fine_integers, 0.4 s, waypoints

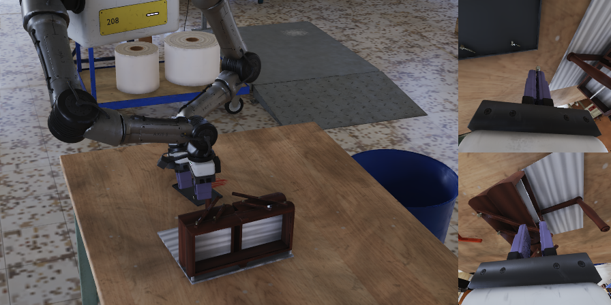R 428 2 204, 6 3 -100, -93 38 -5, 20. L 177 105 73, 38 -6 -92, 91 -12 39, 2. Base. Camera 1778 -906 1174, -71 52 -46, 58 81 2
42836,195,20391,-17190,25513,-201,2004,17675,10522,7329,21193,18499,3658,203,0,0,0

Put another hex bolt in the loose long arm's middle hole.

40885,360,19884,-23166,20489,-245,2004,20956,8003,8909,24417,12921,7831,389,10,19,4
